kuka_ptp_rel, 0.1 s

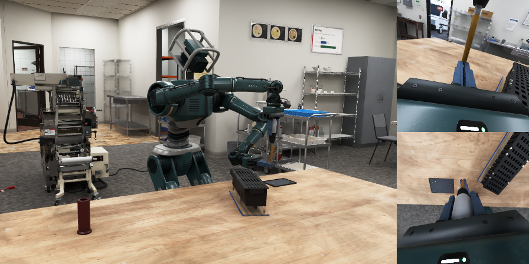R joints 105 -4 -104 50 111 -88 52, 548 39 278, 0 0 -100, 0 -100 0, 35. L joints 70 13 -124 93 -24 -94 -55, 540 39 122, 100 -1 1, -1 -100 0, 3. Torso joints 399. Base. Camera 1454 -1353 502, -70 70 -14, 71 71 2

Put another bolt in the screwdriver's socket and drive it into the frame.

R: PTP_REL {A1 0.08, A2 -0.13, A3 0.07, A4 -0.27, A5 0.03, A6 -0.28, A7 -0.15}
R: GRIP(0.0)
L: GRIP(4.0)
